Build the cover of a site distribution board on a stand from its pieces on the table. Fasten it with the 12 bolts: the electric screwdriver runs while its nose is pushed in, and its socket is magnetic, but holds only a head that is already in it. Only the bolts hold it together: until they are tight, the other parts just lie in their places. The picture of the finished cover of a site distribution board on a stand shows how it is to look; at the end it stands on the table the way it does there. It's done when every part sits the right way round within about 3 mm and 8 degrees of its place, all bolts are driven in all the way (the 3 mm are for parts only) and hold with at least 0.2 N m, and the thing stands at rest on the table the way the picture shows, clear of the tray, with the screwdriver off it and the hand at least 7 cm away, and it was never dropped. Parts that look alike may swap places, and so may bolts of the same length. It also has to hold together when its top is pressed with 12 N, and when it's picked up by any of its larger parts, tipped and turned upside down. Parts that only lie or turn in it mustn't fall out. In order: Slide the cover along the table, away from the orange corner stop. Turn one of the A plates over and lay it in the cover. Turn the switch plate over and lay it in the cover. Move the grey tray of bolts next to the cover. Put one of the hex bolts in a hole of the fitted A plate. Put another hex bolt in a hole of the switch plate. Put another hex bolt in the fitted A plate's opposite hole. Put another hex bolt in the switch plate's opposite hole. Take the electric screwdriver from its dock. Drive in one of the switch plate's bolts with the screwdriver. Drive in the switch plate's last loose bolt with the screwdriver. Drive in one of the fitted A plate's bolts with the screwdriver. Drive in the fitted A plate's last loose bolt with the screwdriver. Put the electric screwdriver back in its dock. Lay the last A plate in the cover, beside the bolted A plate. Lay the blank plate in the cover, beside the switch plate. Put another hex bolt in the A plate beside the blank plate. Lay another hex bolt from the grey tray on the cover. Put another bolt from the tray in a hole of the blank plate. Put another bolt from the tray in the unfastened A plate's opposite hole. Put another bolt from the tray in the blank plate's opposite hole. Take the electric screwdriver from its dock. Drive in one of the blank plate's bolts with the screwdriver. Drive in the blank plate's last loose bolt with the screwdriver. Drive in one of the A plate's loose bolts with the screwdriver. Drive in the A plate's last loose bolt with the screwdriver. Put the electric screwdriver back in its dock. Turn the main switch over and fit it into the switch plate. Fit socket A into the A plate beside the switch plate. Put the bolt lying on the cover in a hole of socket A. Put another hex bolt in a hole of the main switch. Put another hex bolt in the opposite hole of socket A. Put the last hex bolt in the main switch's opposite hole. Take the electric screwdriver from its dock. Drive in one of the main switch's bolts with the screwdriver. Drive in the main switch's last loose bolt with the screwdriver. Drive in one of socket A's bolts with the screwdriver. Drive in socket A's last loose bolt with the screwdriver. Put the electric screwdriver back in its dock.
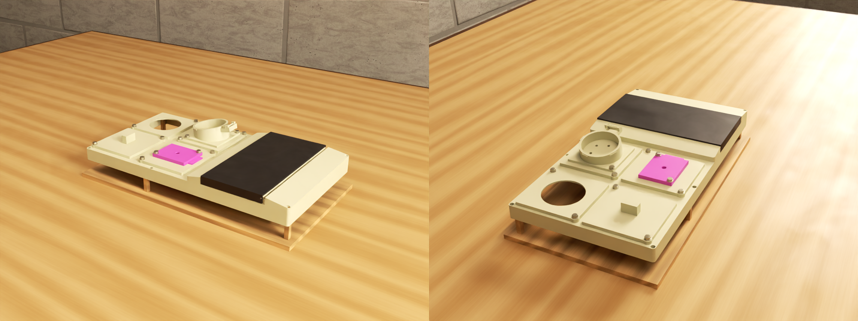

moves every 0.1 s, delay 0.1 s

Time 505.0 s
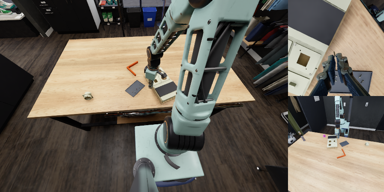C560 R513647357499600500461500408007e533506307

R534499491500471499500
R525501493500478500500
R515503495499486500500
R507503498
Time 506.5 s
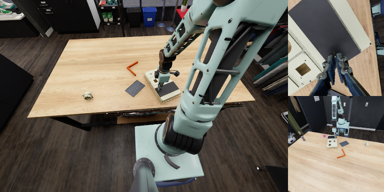C560 R530648352499600499509499400007e542506304

R501502500
R500500500
hold
hold
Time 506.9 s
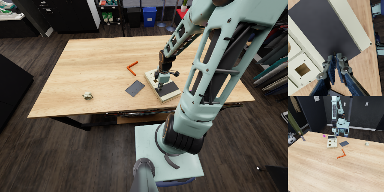C560 R530649352499600499509499400007e542506305

hold
hold
hold
hold
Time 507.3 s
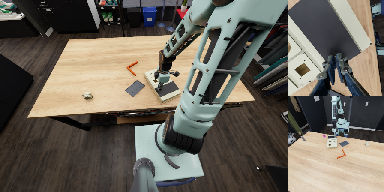C560 R530649352499600499509500400007e542506305

hold
R500500500500500500505
hold
hold
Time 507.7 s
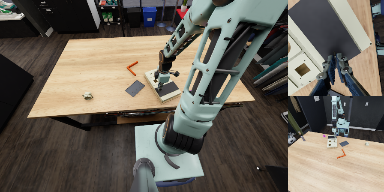C560 R530649352499600499509500400012e542506305

hold
R501500500
R501498500500500499500
R500495500501500496500
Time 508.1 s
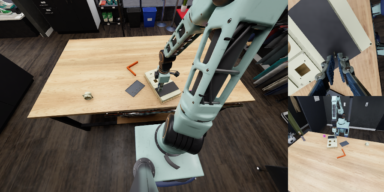C560 R530649352500600499509499400012e542506304

R499494500501500488500
R499495499501500480506
R499498500502500473500e460506511
R499499500503500467514
